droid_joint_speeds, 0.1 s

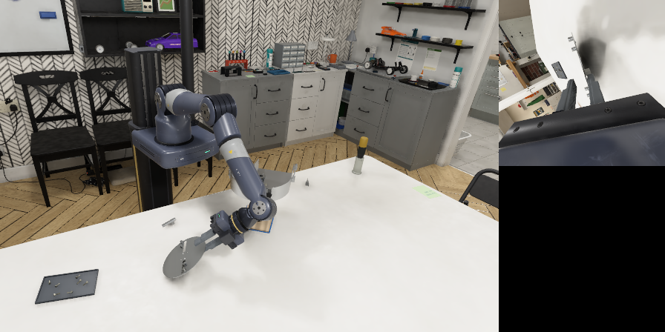R joints 6 85 41 -43 89 46, 564 -208 86, -48 -64 -60, 36 48 -80, 22. Torso joints 585. Base. Camera 1225 -650 776, -65 61 -46, 66 75 5

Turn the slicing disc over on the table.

[0.00, 0.00, 0.00, 0.00, 0.00, 0.00, 0.80, 0.000, 0.000, 0.000, 0.00]
